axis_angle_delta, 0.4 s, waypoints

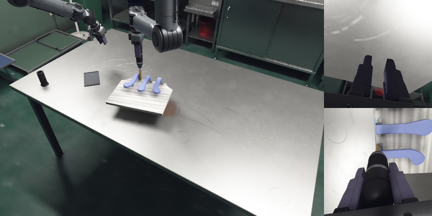R 235 -39 257, -1 1 -100, -97 -25 0, 36. L 387 300 184, 42 0 -91, 0 100 0, 22. Base. Camera -762 -586 900, 68 28 -68, 39 -92 1

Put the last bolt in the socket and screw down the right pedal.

right position: 0.0 0.0 -0.4; rotation: 0.29 -0.89 0.36 0.4; gripper: 0.0
left position: 0.0 0.0 0.0
base: 0.0 0.0 0.0
